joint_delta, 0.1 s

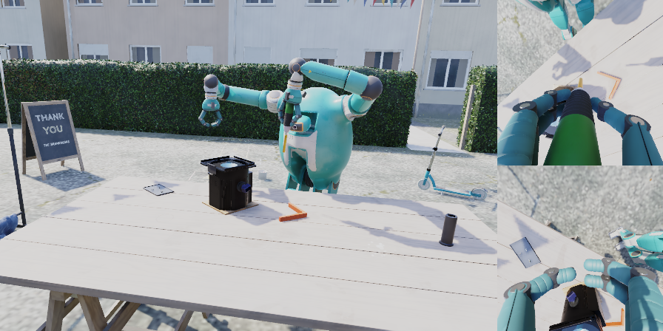R joints 60 88 -36 107 99 -103 -115, 393 -390 304, 1 -1 -100, -88 47 -1, 9, tips 0 -14 129, 12 13 130, -12 12 130. L joints 103 58 -65 100 116 -95 -31, 404 104 386, -7 -17 -98, 16 97 -18, 26, tips 0 22 144, 12 -21 146, -12 -22 146. Torso joints 489. Base. Camera 1670 924 587, -75 -61 -26, -64 77 3

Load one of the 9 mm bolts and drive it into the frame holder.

R499502501502501501500501t500500500i500500500m500500500 L536417490434500507524485t500480492i500514495m500516495 B500500500
